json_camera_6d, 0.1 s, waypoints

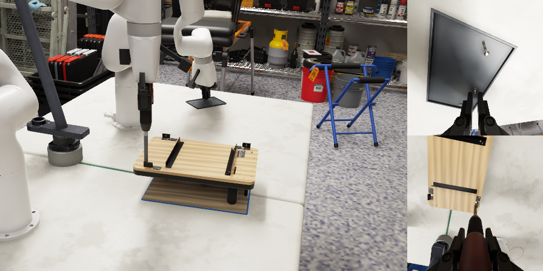R -137 -91 1006, -3 91 41, 0 41 -91, 34. L 11 -186 1840, 8 83 56, -82 -26 51, 8. Camera 610, 5 -91 -40
{"right": {"position": [-0.137, -0.091, 1.006], "rotation": [0.999, 0.031, 0.016, 0.002, 0.412, -0.911], "gripper": 0.034}, "left": {"position": [0.011, -0.186, 1.840], "rotation": [-0.571, 0.498, -0.653, -0.817, -0.264, 0.514], "gripper": 0.008}}

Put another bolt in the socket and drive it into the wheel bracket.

{"right": {"position": [-0.138, -0.088, 1.007], "rotation": [0.999, 0.033, 0.013, -0.002, 0.410, -0.912], "gripper": 0.000}, "left": {"position": [0.012, -0.199, 1.835], "rotation": [-0.573, 0.494, -0.654, -0.816, -0.267, 0.513], "gripper": 0.009}}
